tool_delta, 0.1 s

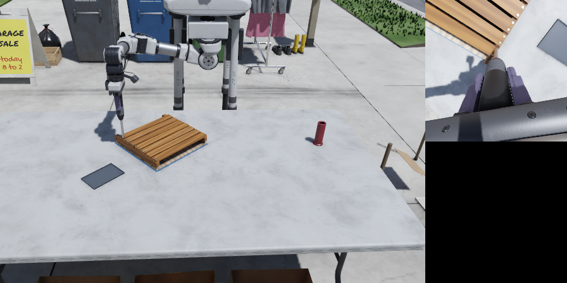R -385 748 1427, 0 100 0, 2 0 -100, 34. Base. Camera 1727, 1 54 84, 100 -2 0

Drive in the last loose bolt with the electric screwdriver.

R500500504500500500487 B500500500
